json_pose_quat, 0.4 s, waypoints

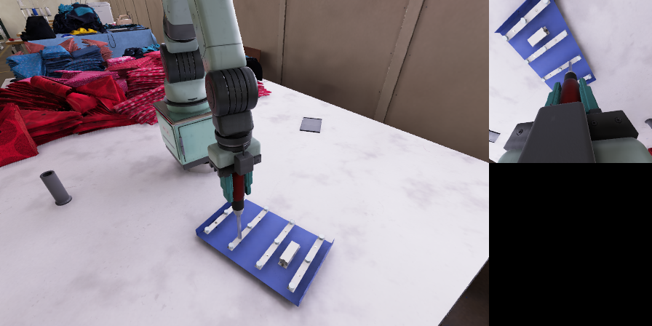R 425 -109 194, 0 0 -100, -5 -100 0, 35. Camera 772 -308 553, -69 44 -58, 56 83 -3
{"arm": {"position": [0.425, -0.109, 0.194], "rotation": [0.001, 1.000, -0.026, 0.000], "gripper": 0.035}}

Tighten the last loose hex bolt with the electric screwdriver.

{"arm": {"position": [0.425, -0.109, 0.192], "rotation": [0.000, 1.000, -0.027, 0.001], "gripper": 0.025}}
